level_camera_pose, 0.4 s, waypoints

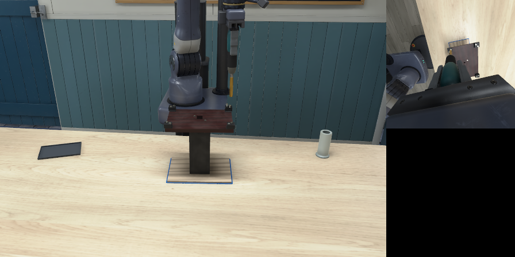R 118 253 1089, 1 100 0, 6 0 -100, 34. Base. Camera 649, 0 43 90, 100 1 0
R530563522501600500506500400034 B500500500

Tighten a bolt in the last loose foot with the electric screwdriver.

R529563522501600501506501400000
